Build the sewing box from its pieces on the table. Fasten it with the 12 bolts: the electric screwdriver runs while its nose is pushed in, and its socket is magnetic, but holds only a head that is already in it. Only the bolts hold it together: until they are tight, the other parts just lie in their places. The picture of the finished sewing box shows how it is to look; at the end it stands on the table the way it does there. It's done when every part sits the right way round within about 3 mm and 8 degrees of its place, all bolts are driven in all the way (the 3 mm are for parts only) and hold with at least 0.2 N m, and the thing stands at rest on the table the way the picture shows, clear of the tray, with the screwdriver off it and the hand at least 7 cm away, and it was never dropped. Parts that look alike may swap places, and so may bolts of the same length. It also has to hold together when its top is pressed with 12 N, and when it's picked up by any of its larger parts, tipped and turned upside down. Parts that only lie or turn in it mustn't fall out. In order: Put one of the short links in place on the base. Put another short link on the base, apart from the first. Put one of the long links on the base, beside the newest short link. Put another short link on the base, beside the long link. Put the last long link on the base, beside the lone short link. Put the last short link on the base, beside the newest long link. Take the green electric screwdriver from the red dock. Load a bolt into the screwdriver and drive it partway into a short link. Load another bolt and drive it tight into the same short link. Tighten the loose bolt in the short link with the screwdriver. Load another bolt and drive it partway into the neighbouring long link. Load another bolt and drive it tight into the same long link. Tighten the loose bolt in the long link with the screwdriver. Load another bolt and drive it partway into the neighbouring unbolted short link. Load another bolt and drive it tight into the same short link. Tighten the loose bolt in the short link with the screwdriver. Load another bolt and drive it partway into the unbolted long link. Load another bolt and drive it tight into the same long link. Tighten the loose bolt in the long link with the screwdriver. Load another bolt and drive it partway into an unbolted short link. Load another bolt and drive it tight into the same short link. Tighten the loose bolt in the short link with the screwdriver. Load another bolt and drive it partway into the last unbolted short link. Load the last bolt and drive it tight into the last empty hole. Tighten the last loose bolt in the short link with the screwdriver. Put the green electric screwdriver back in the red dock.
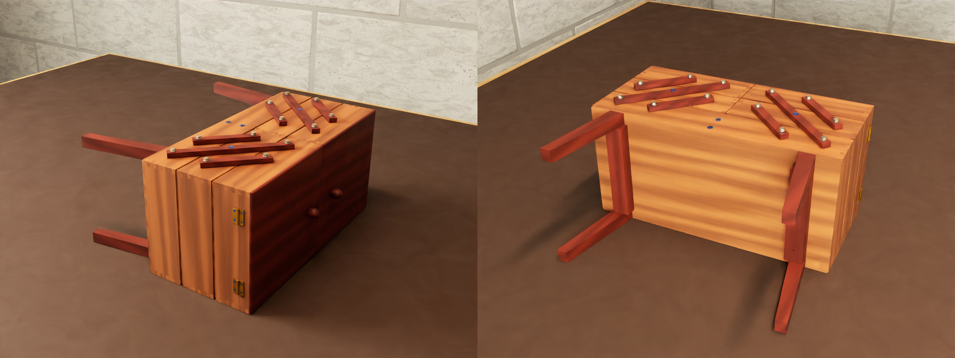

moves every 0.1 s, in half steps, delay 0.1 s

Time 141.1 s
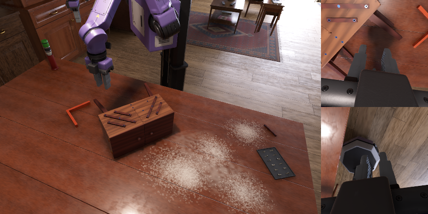C544 R370635592500600503480497598020e424576655 L450637421499600499409500542030e485532478

B444500500
B454500500
R494504499500500500500 B467500500
B483500501
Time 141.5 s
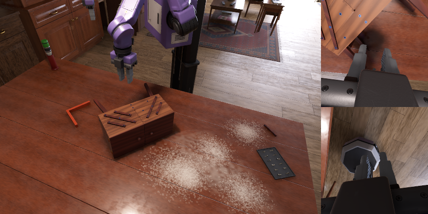C544 R388635600499600502480498598020e442575663 L468636429499600499409499542030e502532486

R493504493e493518503 L497504495 B495500505
R489504484500498498500 L504504490500498498500 B501500513
R485504469500494498500e481476478 L521504485500494498500 B501500525
R488498455500490500500 L544500481500490500500 B501500538
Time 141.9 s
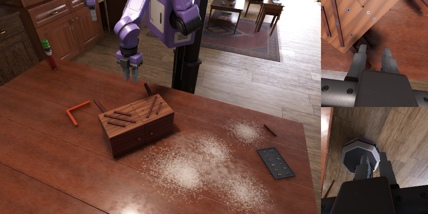C544 R386636594500600502476498597020e438576660 L473637427500600499407500538030e506532485

R492494442500486502500 L562498480500488502500 B500500550
R494496432500486502500 L569500480500486502500 B500500559
R492498432500486500500 L564502483500486500500 B500500567
R493502438500488500500 L557502488500488500500 B500500574
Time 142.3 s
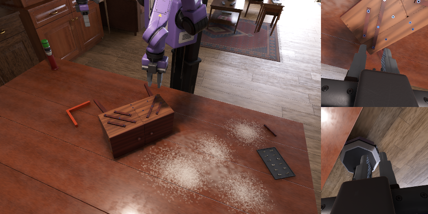C544 R382635567499600502457497590020e425569643 L501637420499600499402499519030e517531483

R497500447498490500500 L550500493500490498500 B500500580
R504498456498490502500 L545500500500492500500 B500500583
R508496467 L538498503500492500500 B500500584
R506498479 L524500502 B500500583
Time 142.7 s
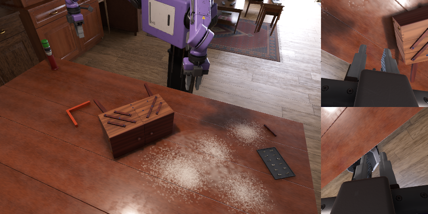C544 R386635522498600502431498572020e404563602 L545637419500600499401500487030e542530484

B500500581
R498500502 L498500502 B500500576
R494500511500502500500 L488498498500502500500 B500500570
R490500523500504500500 L479498494500506500500 B500500563
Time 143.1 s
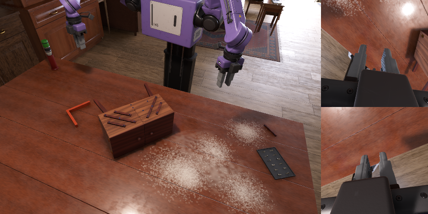C544 R397635494498600501418498557020e398563580 L573637426500600499406500467030e554529488

R486500532500506500500 L469498491500508500500 B500500554
R481500539500508500500 L460500485500510500500 B500500543
R474500546500510500500 L451498479500510500500 B500500532
R466500553500512500500 L441498476500512500500 B500500520
